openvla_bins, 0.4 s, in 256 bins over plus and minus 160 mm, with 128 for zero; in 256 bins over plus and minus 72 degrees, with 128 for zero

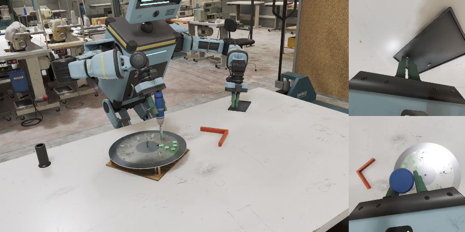R -58 -24 1226, 38 93 -1, -74 30 -60, 34. L 327 -59 1684, -6 98 17, 99 4 15, 7. Base. Camera 645, -6 -92 -39

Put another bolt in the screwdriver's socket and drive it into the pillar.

126 129 127 128 128 128 0 128 129 128 128 128 128 29 128 128 128
